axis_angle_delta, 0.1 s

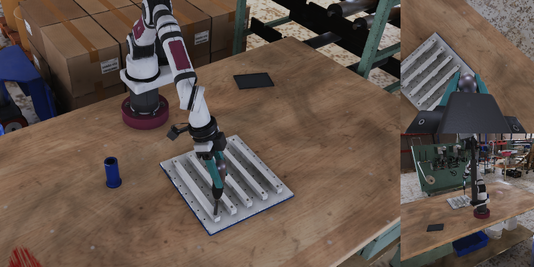R 531 -66 180, 27 20 -94, 60 -80 0, 34. Camera 1101 -553 968, -61 45 -65, 57 82 3

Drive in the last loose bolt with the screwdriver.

position: 0.0 0.0 -0.3; gripper: 0.0
